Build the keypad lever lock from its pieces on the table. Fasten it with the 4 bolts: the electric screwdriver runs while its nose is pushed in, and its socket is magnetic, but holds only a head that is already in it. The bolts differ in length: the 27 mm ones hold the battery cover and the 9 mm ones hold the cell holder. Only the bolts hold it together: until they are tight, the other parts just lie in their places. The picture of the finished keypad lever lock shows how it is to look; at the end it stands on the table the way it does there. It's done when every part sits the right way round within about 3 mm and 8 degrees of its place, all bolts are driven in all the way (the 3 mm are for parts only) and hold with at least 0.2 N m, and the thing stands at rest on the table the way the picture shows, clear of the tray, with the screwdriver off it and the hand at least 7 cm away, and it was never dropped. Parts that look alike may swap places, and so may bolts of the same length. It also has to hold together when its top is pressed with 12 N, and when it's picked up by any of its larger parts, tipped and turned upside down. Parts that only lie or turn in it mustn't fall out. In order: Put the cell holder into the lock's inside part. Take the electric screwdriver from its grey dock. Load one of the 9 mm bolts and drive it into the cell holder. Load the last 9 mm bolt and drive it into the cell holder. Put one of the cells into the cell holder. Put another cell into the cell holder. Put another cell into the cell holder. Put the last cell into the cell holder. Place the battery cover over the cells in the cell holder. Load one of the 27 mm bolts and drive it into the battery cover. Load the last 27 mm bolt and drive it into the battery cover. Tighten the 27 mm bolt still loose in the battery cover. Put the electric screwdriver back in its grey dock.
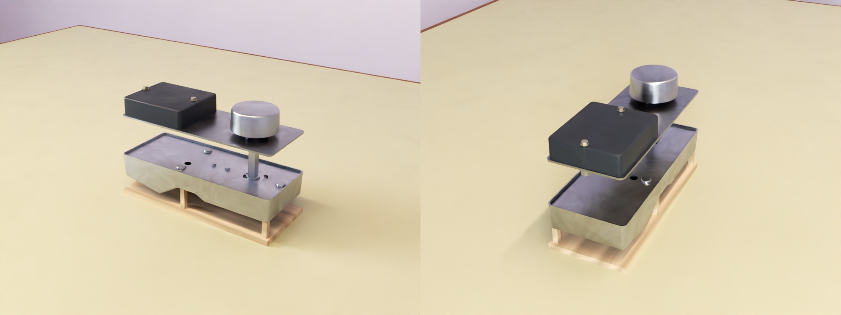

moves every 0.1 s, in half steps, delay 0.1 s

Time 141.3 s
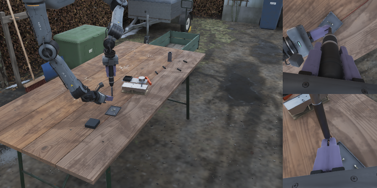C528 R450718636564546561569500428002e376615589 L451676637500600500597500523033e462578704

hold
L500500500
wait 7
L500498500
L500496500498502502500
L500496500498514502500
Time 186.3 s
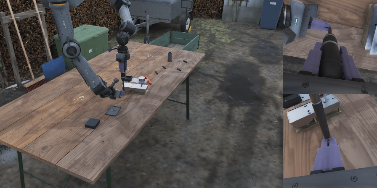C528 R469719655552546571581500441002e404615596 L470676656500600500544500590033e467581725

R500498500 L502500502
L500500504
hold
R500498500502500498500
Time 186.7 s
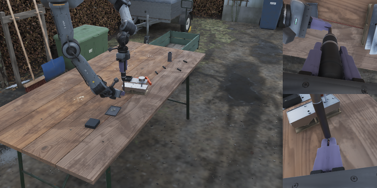C528 R469718655552547571581500441002e403615596 L470676656500600500544500590033e467581725

hold
L500500498
hold
hold
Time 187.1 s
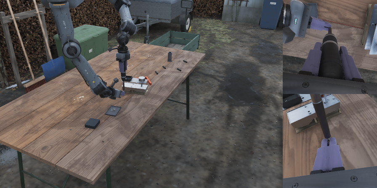C528 R469718655553546572581500441002e404615596 L470676656500600500544500590033e467581725

hold
L500500502
hold
hold
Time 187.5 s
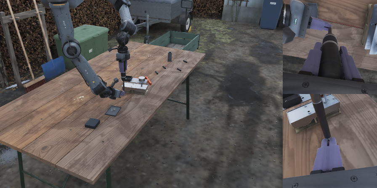C528 R469718655553546571581499441002e404615596 L470676656500600500544500590033e467581725

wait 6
L500498500
L500496500500502500500
L500496500500514500500
L500498500500524500500e510488495
L500500500500518500500
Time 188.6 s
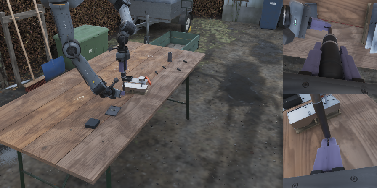C528 R469718655553546572581499441002e404615596 L470675656500600500550500587033e467580725

L502502500
hold
hold
hold
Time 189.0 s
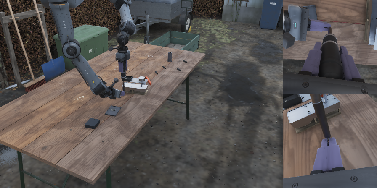C528 R469718655553546571581500441002e404616596 L470676656500600499555500584033e468579725

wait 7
L500498502
L500496502500508500500
L500496500500522500500
L500498498502522500500
L500502498
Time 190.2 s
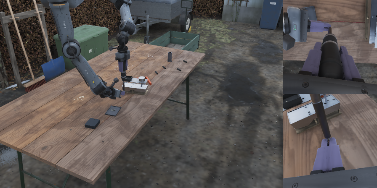C528 R469718655553546572581500441002e404616596 L470675656500600499561500579033e468579725

hold
hold
hold
hold
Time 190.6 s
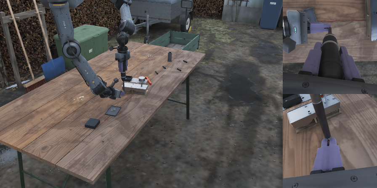C528 R469718655553546572581500441002e404615596 L469676656500600500564500577033e468579724

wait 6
L500498500
L500496500500508500500
L500496500500520500500
L500498500500522502500
L500500500500512500500
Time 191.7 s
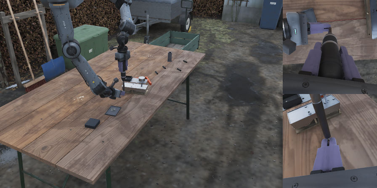C528 R469718655553546572581499441002e404616596 L469675656501600500569500572033e469578725

L500502500500504500500
hold
hold
hold
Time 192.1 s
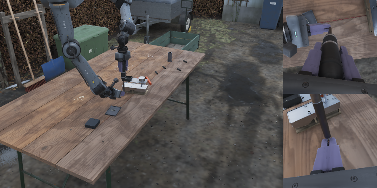C528 R469718655553546572581500441002e404616596 L470676656500600499573500568033e469578725

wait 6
L500498500
L500496500502502500500
L500496500500514500500
L500498500500524500500
L500500500500518500500
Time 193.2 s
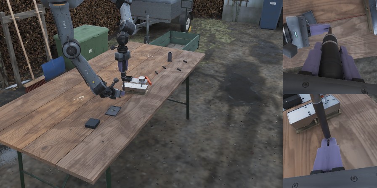C528 R469718655553546572581499441002e404616596 L469675656500600500576500565033e469577724

L500502498
hold
hold
hold
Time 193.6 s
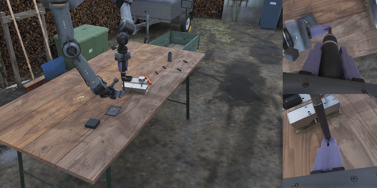C528 R469718655553546572581500441002e404616596 L469676656500600500581500558033e469577724

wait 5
R500502500500500502515
R500502500500500502505
hold
L500494500
L500488500
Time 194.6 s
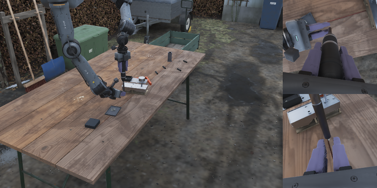C528 R469719655552546572581500441017e404615596 L469676656500600500581500558033e469577724

L500482500
L502480500
L502486500
hold
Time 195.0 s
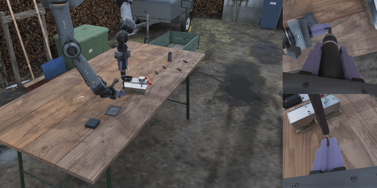C528 R469718655552546572581500441004e404615596 L469673656500600500581500558033e470576724

hold
L500498500
hold
hold
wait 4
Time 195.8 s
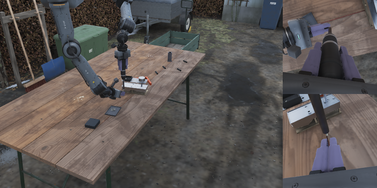C528 R469719655552546572581500441004e404615596 L469673656500600500581500558033e470576724

hold
hold
hold
hold
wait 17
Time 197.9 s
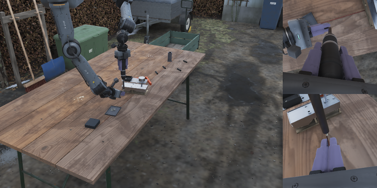C528 R469719655552546572581500441004e404615596 L469673656500600500581500558033e470576724

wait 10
R500498498500500498509
R493494491 L500494502
R486488477498498500516 L500490502e506490501
R484486459486492499500 L504488504498498500500
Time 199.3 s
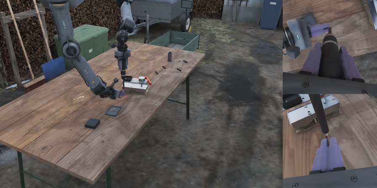C528 R468718654553546572581500441004e399616594 L469672656500600500581500558033e471575725

R493488442473486494500 L507488507498494498500
R506494431461478489500 L516488523496488494500
R519502422449472488500 L525488536491484491500
R525506420445470489500 L537488553487476489500
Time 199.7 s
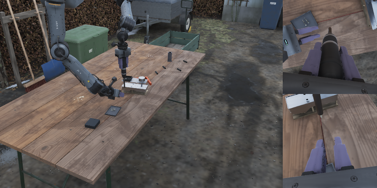C528 R467716643547557567586486451020e389615587 L471670658502600497578500562033e471574729

R525504420445470489500 L540488567485468487500
R525498418445466493500 L537488579489464489500e474484597
R525492418446464497500 L531490584493462493500
R533484413448462498500 L523492586498462498500
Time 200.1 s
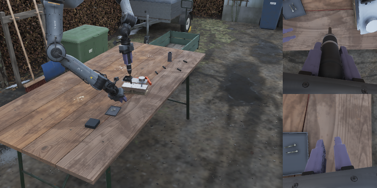C528 R472716625538578549592465484020e389613576 L479668672513599490562500578033e466572749

R531478415450460502500e539482442 L512494591503462506500
R535468415450460506500 L500496592507462513500
R535460415453458508500 L492498589508464517500e481482540
R533456417455458512500 L487504577508470517500
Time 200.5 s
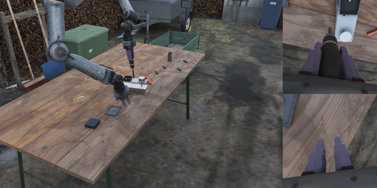C528 R479711606527593525591467526020e397610564 L482667692512599495537501593033e460568763

R531456419455460514500 L489510561505476516500
R528460429461464511500 L493514537503486512500
R523466444467470511500 L497514516
R515476461477480508500 L500510502
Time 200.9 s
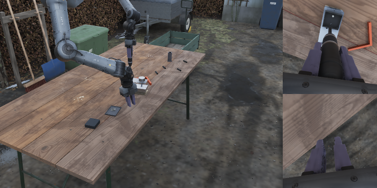C528 R486701587514599496578491562020e410604556 L479669706500600500519500598033e457567768

R512484475486488505500
R503494488492494503500 L500498500
hold
hold
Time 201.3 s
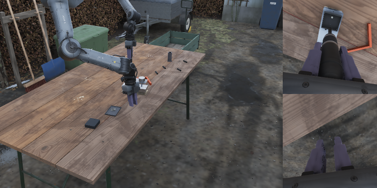C528 R488698582512598488572500569020e413603556 L479670706500600500520500598033e457568768

hold
hold
hold
hold
hold
